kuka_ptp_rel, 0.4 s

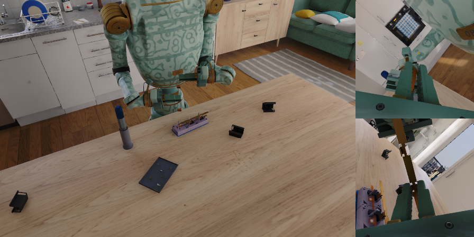R joints -20 0 6 119 115 -82 56, 322 -83 926, 43 90 0, 45 -21 87, 10. L joints 1 -3 -12 111 138 -131 -85, 247 -26 980, -43 -90 1, -45 21 -87, 10. Torso joints 357. Base. Camera 1122 -447 1517, -71 31 -63, 44 90 -5

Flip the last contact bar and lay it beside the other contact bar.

R: PTP_REL {A1 0.03, A2 -0.01, A3 0.01, A4 -0.07, A5 -0.03, A6 0.03, A7 0.00}
R: GRIP(26.1)
L: GRIP(0.0)
